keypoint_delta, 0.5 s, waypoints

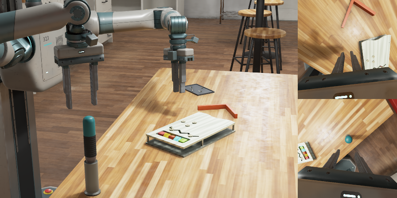R -196 457 1334, 0 100 0, -91 0 -41, 62. L 116 605 1911, 2 99 -15, 66 -13 -74, 24. Base. Camera 720, 0 32 95, 100 1 0

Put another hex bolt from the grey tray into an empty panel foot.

R500500501500500499500499499 L577519735434468432425464423 B500500500
